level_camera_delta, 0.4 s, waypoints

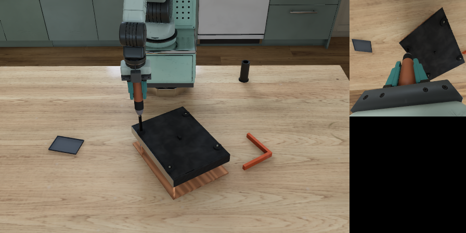R -132 767 1033, -1 100 0, 100 1 6, 32. Camera 1033, -1 64 77, 100 1 0

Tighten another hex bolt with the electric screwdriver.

R498503500500500499468
